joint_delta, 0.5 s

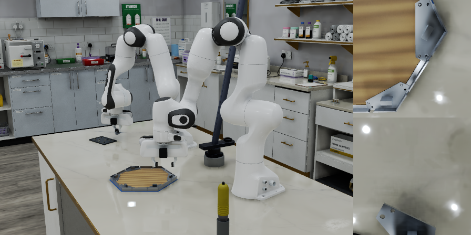R joints -32 15 -22 156 28 11 -123, 250 -694 50, 0 0 -100, -67 74 0, 7. L joints -26 -3 68 164 10 17 -88, 334 132 102, -1 -1 -100, -86 51 0, 60. Camera 1061 1659 707, -45 -86 -23, -89 46 -2

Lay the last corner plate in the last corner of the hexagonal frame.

R662485510510466498619493 L472398373495642589534500
